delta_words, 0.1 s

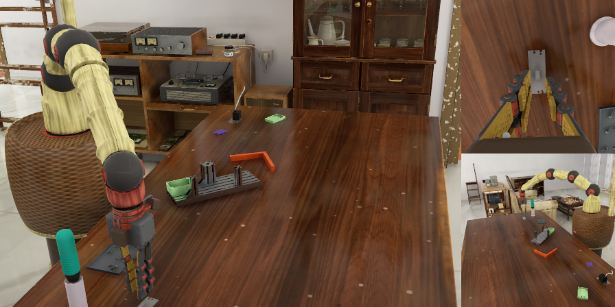R -236 738 1016, 0 100 1, -89 0 46, 22. Base. Camera 809, -2 39 92, 100 4 0

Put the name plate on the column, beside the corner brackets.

R down 5 tipaway 0 B500500500
